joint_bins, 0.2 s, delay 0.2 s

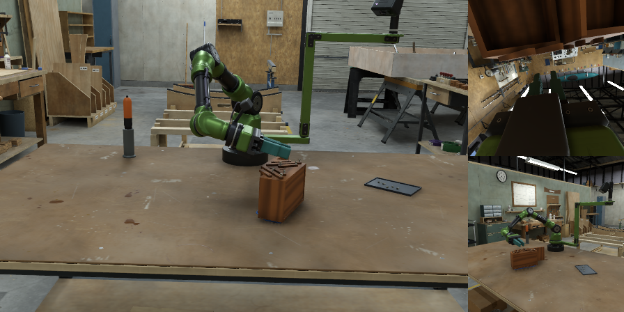R joints 34 54 34 79 24 86 35, 514 92 171, 6 96 -28, -100 7 0, 20. Camera 1688 -30 473, -97 -1 -26, -1 100 3

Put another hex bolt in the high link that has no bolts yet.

91 104 114 129 93 124 163 71
